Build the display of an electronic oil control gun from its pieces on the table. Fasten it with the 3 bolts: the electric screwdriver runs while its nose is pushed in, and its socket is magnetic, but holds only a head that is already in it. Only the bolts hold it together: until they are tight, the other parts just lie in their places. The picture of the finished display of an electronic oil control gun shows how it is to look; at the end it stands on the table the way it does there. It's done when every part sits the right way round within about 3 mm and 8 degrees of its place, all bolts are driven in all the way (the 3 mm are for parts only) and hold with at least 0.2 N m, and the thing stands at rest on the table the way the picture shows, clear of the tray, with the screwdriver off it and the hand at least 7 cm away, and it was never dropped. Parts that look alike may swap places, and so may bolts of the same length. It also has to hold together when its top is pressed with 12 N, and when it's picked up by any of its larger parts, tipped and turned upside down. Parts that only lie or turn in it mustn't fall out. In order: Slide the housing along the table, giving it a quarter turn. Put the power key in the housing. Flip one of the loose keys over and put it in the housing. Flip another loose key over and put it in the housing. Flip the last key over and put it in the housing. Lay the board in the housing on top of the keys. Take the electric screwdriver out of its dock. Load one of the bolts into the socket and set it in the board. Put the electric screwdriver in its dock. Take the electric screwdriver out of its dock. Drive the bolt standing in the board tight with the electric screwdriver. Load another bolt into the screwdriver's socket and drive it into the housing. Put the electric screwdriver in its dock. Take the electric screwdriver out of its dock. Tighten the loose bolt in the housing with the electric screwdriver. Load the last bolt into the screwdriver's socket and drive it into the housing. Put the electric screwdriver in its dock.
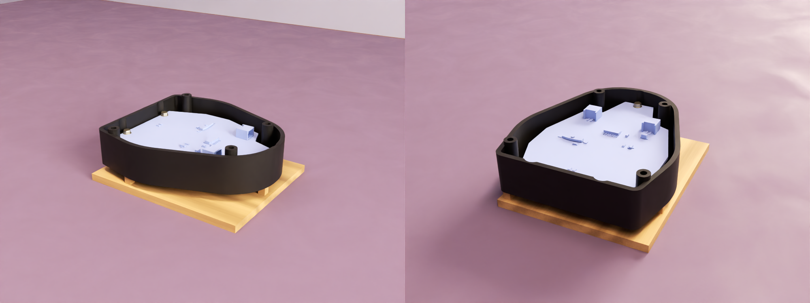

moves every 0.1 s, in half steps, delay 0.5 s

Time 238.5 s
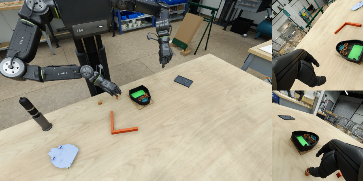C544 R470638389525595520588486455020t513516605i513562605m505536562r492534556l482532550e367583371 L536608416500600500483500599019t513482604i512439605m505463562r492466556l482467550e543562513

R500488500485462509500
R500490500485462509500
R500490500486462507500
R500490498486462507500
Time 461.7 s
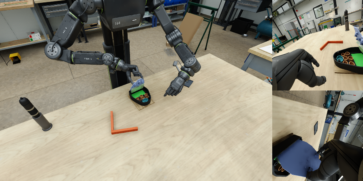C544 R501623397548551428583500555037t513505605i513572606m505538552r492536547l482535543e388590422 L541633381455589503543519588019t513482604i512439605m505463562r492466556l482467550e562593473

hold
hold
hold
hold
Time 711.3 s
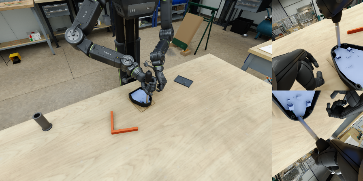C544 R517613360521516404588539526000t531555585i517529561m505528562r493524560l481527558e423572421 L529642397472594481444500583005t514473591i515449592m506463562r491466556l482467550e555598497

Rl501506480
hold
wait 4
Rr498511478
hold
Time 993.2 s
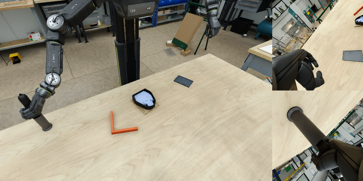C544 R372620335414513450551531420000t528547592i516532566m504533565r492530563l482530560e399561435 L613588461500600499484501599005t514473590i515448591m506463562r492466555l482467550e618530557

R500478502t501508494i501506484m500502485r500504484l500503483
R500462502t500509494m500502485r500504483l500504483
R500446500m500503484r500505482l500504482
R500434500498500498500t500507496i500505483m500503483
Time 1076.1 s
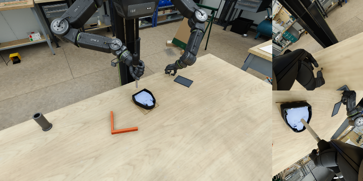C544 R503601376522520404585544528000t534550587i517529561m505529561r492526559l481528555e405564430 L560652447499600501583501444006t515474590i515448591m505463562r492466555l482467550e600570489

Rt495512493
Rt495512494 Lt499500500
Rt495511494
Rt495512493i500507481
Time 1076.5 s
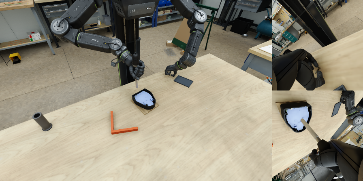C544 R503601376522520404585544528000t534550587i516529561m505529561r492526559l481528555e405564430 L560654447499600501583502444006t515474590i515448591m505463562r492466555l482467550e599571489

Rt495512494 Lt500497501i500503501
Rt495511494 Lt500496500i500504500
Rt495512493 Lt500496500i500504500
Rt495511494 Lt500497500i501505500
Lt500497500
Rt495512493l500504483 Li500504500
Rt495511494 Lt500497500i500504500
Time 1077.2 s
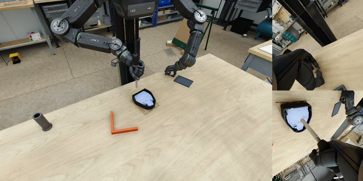C544 R503601376522520404585544528000t534550588i516529561m505529561r492526559l481528555e405564430 L560654447499600501583501444003t514471591i515450592m505463562r492466555l482467550e599571489

Lt500501500i500501500
Rt495512494 Lt500498498i500502498m500501499r500500499l500500499
Rt495511495m500506480 Lt501497498i501502498m500500497r500500497l500500498
Lt501496498i501503498
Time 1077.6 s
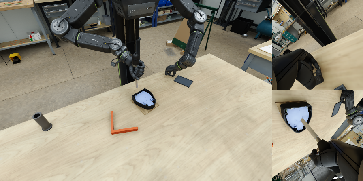C544 R503601376522520404585544528000t534550587i516529561m505529561r492526559l481528555e405564430 L560654447499600501583501444000t514468591i516454591m505463562r492466555l482467550e599571489

Rt495512493 L500496502m500500497l501500498
Rt494511494 L500494502i500503499m500500497r500500498l501500498
L500492502r500500498
Rt495512493m501506480 L500490502m500500497r500500498l500500498
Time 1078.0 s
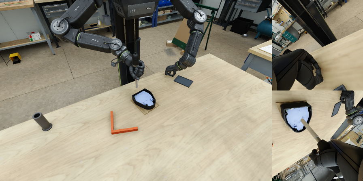C544 R503601375522520404585544528000t534550588i516529561m505529561r492526559l480528555e405564430 L560654447499600501583501444000t514468590i516456590m505463561r492466554l482467549e599571489

Rt495511494 L500482502r500500498e508484495
Rl501505483 L500474504m500500498l500499499
Rt495512494 L502470504r500499498l500499499e516472495
Rt495511494l501504482 L502470504
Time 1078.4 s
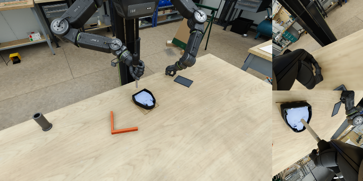C544 R503601376522520404585544528000t533550588i516529561m504529561r492526559l480528555e405564430 L560654447499600501583501444000t515467589i516456591m505463557r492466552l483467547e599571489

Rt495511495 L500480502l500499499
Rt495512493l501505483 Lr500499499
Rt495511494
hold
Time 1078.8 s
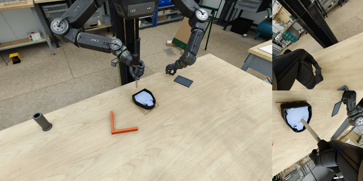C544 R503601375522520404585544528000t533550587i516529561m505529561r492526559l481528555e405564430 L560650447499600501583501444000t515467589i516456591m506463554r492466549l482467545e601567489

Rt495512494
Rt495511494l501504482
hold
Rt495512493l501505483
Rt495511494 Li501503498
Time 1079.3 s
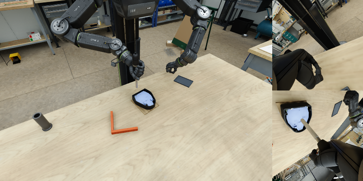C544 R503601376522520404585544528000t534550587i516529561m505529561r492526559l481528555e405564430 L560648447499600501583501444000t515467589i516456591m506463554r492464548l482466544e602565489

hold
Rt495512494l501504482
Rt495511495
Rl501504483
Rt495512493
Rt495511494
hold
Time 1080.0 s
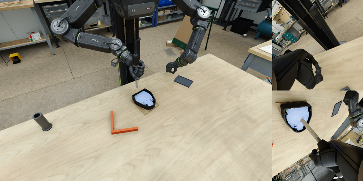C544 R503601376522520404585544528000t534550587i516529561m505529561r492526559l481528555e405564430 L560648447499600501583501444000t515467589i517456591m505463554r492464548l482466544e602566489

Rt495512493
Rt495511494
hold
Rt495512494
Rt495511494
hold
Rt495512493
Rt495511494
hold
Rt495512494
Rt495511495
Li500504498
Rt495512493 Lt500498500
Rt495511494
hold
Rt495512493 Lt500497499
Rt495511494i501507481m501506480
hold
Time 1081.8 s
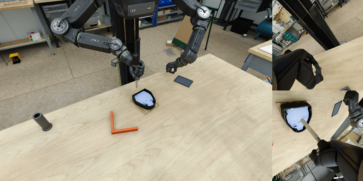C544 R503601376522520404585544528000t534550588i516529561m505529561r492526559l481528555e405564430 L560648447499600501583501444000t515467590i516456591m505463554r492464548l482466544e602566489

Rt495512494
Rt495511494i500507481
Rt495511495
Rt495512493
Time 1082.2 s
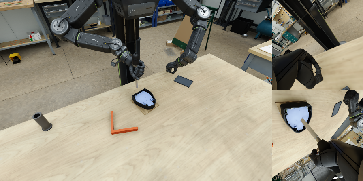C544 R503601376522520404585544528000t534550587i517529561m505529561r492526559l481528555e405564430 L560648447499600501583501444000t515467590i516456591m506463554r492464548l482466544e602566489

Rt495511494
hold
Rt495512494
Rt495511494
hold
Rt495512493
Rt495511494i499507481
R502500506508504497500 L500496498500492500500
R501506510519512489500t495512494 L499494492500480500500
R503510512527518484500t495511495 L497492488500470500500
R505512514531520482500 L495492486500464500500
R505510512533522482500t495512493 L495490484500462500500e509496509
R503512512533522482500t495512494i500507481 L495490482500462500500
R503512512533522482500t495511494 L497490482500462500500
R503512512531522482500t495512493 L495490482498462500500
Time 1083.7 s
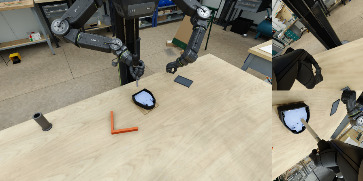C544 R503602376517527405589536527000t534550588i516529561m505529561r492526559l481528555e405565430 L560647445499600501588501452000t515467590i516456591m506463554r492464548l482466544e603566490

R503512512533522482500t495512494 L495490484498462500500
R503512512533522482500t495511494 L495490484498464500500t500498499
R503512512533520482500t495512493 L497492484500462500500
R503512512531520482500t495512494 L495490482500462502500
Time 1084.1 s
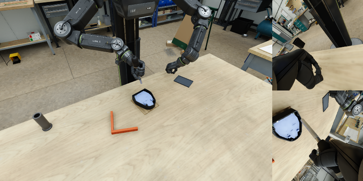C544 R503605378509544411596521520000t534550588i516529561m505529561r492526559l481528555e407568431 L559645442499600501597501474000t515467590i516456591m506463554r492464548l482466544e605565492

R503512510531522482500t495511494 L495490484500462502500e509492509
R503512510533522482500t495512493 L495490484498462500500
R503510510533522482500t495511494 L495490484498462500500
R501510512531520482500 L495490484498462500500
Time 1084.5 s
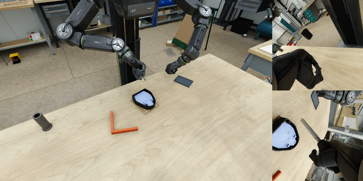C544 R504609380504561421599507510000t534550588i516529561m505529561r492526559l481528555e408571433 L558644438499600501600501497000t515467590i516456591m506463554r492464548l482466544e606565494

R499512510531522482500t495512494 L497490482500462500500
R499512510531522480500t495511494 L495490482500464500500i501504497
R501512510533522480500 L495490482500464502500
R501512510533520482500t495512493 L495490482498462502500
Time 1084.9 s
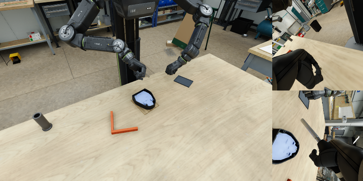C544 R504612382502575434600495497000t534550587i516529561m505529561r492526559l481528555e410574434 L557642435499600500598501521000t515467590i516456591m506463554r492464548l482466544e608563496

R501512510531520482500t495511494 L495490484498462500500
R501512508531522482500t495511495 L495490484500462500500e505484490
R501512510531522482500t495512494 L495490484500462500500
R499512510533522482500t495511494m500506480 L495490482500462500500
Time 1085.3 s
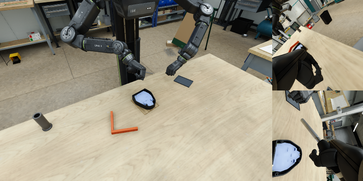C544 R505615384504587450597485481000t534550587i516529561m505529561r492526559l481528555e410576436 L557641431499600500590501543000t515467590i516457591m505463554r492464548l482466544e609562497

R499514510533522482500t494511494 L495490484500462500500
R501514508531522482500t495512493 L493488482500462502500
R501510508525516486500t495511494 L495488482500462502500
Rt495511495 L495490482500462502500
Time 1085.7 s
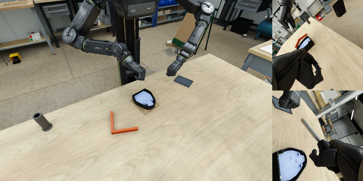C544 R505618386509594467591479465000t534550588i516529561m505529561r492526559l481528555e411578437 L556639428499600500578501563000t515467590i516457591m505463554r492464548l482466544e610560496

Rt495512494m501506480l501504482 L495490482500462504500
Rt495511494l501505483 L497490482500462504500
Rl501505482 L497490482500462504500
Rt495512493l501505483 L497490484500462506500
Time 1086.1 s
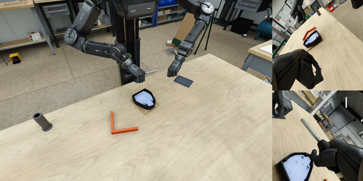C544 R505621388516597485584478450000t534550587i516529561m504529561r492526559l480528555e412580439 L555638424498600500561501579000t515467590i516457591m505463554r492464548l482466544e609562497

Rt495511494 L495490484500462506500
L495492484499462508500
Rt495512494 L495492484499464508500
R500498502t495511494l501504482 L497490484499464508500
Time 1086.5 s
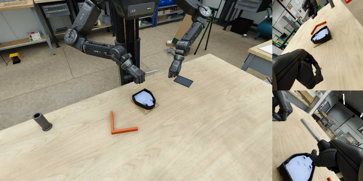C544 R505621388518598487583478448000t534550588i516529561m505529561r492526559l480528555e412580440 L555636420496600500541501591000t515467590i516457591m505463554r492464548l482466544e607567499

Rt495511495 L497490484499464508500
Rt495512494l501505483 L497490484499464510500t500498500
Rt495511494r499508479l501505482 L497492484501464512500
Rl501505483 L497492484501464512500e480516493
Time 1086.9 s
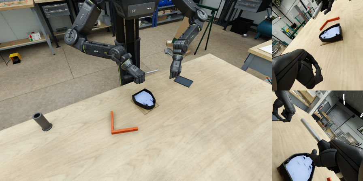C544 R505621388517598487583478448000t534550587i516529561m505529561r492526559l480528555e412580440 L554635417491600499518502598000t515467590i516457591m505463554r492464548l482466544e604573500

Rt495512493l501504482 L497492484501464512500
Rt495511494 L497490484499464510500
L497490484499464510500
Rt495512494l501505483 L497490484499464512500
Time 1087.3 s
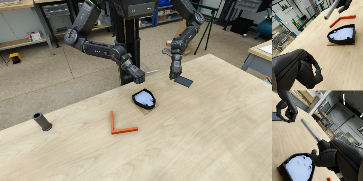C544 R505621388517598487583478448000t534550588i516529561m505529561r492526559l480528555e412580440 L553633413486599497496502600000t515467590i516457591m505463554r492464548l482466544e600577500

Rt495511494r500508479l501505482 L497492484499464512500
Ri501507481l501505483 L497492486499466510500
Rt495512493l501504482 L497494490499474508500
Rt495511494
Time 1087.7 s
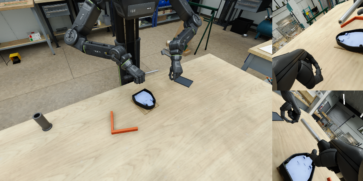C544 R505621388517598487583478448000t534550587i516529561m505529561r492526559l480528555e412580440 L552632410479598494473500596000t515467590i516457591m505463554r492464548l482466544e596580499

Rt495511495i500507481 L500498500500494502500
Rt495512494l501505483
Rt495511494l501505482
Rt494511494l501505483
